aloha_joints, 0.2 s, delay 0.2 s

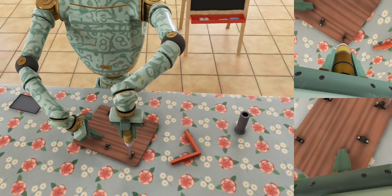R joints 78 12 -85 58 129 -76 125, 543 27 25, -21 58 -79, 94 34 0, 0. L joints 106 21 -101 60 129 -101 69, 637 179 169, 1 0 -100, 0 100 0, 37. Torso joints 260. Base. Camera 1279 308 1012, -70 -6 -71, -8 100 -1
[1.856, 0.374, -1.769, 1.044, 2.260, -1.760, 1.200, 0.34, 1.356, 0.212, -1.480, 1.014, 2.251, -1.324, 2.190, 0.00, 0.260, 0.000, 0.000, 0.000]

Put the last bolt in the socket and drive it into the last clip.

[1.850, 0.371, -1.766, 1.031, 2.267, -1.762, 1.190, 0.24, 1.352, 0.206, -1.482, 1.001, 2.246, -1.322, 2.186, 0.00, 0.259, 0.000, 0.000, 0.000]
